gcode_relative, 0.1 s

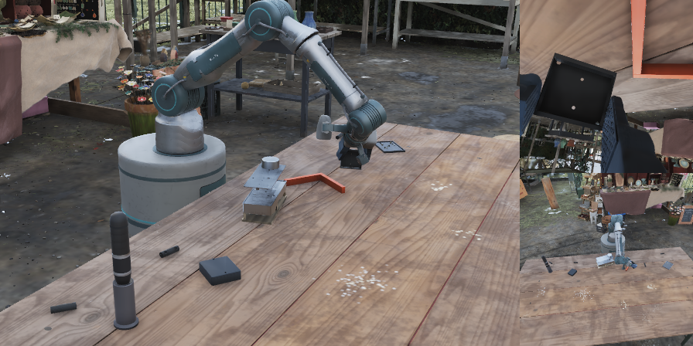R 538 115 102, -48 59 -65, -82 -57 10, 60. Base. Camera 1203 -1580 703, -46 82 -34, 87 49 1

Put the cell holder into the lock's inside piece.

G91 G1 X-5.3 Y-11.9 Z7.0 A-3.7 B-1.0 C-0.1 S50.8
